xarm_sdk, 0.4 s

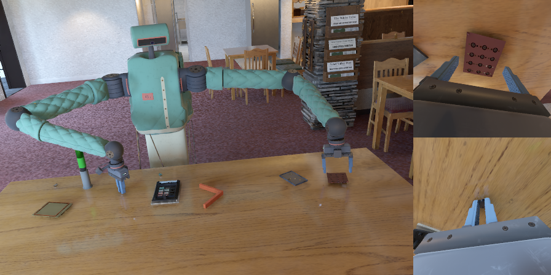R 622 -163 19, 0 0 -100, -74 -68 0, 14. L 690 846 51, 11 5 -99, 30 95 8, 100. Base. Camera 2022 223 828, -92 2 -38, 6 100 -8
right.set_servo_cartesian([621.8, -163.3, 18.8, 179.9, -0.1, -47.5])
right.set_gripper_position(105)
left.set_servo_cartesian([689.7, 846.5, 51.0, 175.2, 5.1, 162.3])
left.set_gripper_position(773)
base.move(0.0, 0.0, 0.0)

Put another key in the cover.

right.set_servo_cartesian([625.4, -120.5, 61.0, 179.9, -0.1, -57.9])
right.set_gripper_position(77)
left.set_servo_cartesian([689.6, 846.3, 51.3, 175.2, 5.1, 162.3])
